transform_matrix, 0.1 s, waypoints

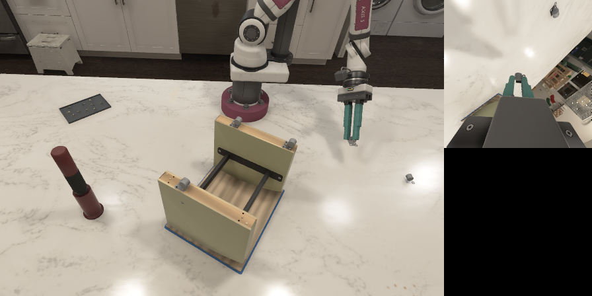R 241 281 99, 73 -5 -68, 60 53 60, 14. Camera 796 -96 610, -69 2 -72, -1 100 4
matrix: -0.332 0.601 0.727 0.241 0.849 0.527 -0.048 0.281 -0.412 0.602 -0.685 0.099; gripper: 0.014

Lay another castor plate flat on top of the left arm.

matrix: -0.136 0.691 0.710 0.281 0.951 0.291 -0.101 0.252 -0.277 0.662 -0.697 0.109; gripper: 0.000
